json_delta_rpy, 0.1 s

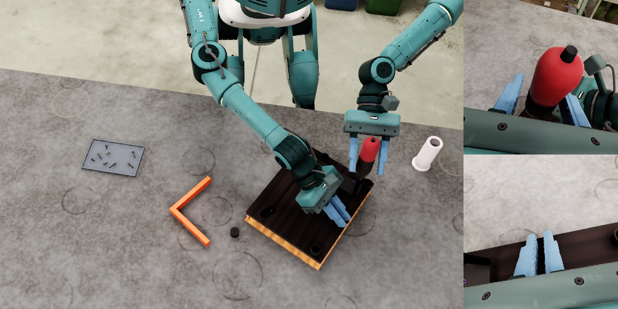R 715 68 825, 53 56 -63, 73 -68 1, 11. L 661 104 961, 83 -19 -52, -24 -97 -3, 49. Base. Camera 1154 -239 1830, -54 6 -84, 10 100 0

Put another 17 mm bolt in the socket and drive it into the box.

{}
